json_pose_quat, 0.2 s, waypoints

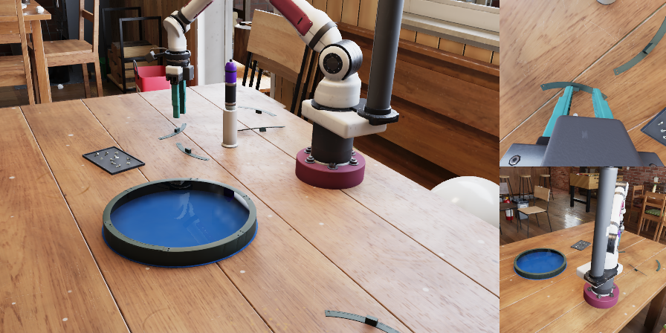R 235 -411 70, -1 1 -100, 72 70 0, 30. Camera 787 1018 585, -44 -80 -41, -88 47 3
{"arm": {"position": [0.235, -0.411, 0.070], "rotation": [0.005, -0.389, -0.921, -0.002], "gripper": 0.030}}

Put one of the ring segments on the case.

{"arm": {"position": [0.233, -0.426, 0.055], "rotation": [0.003, -0.429, -0.903, 0.002]}}
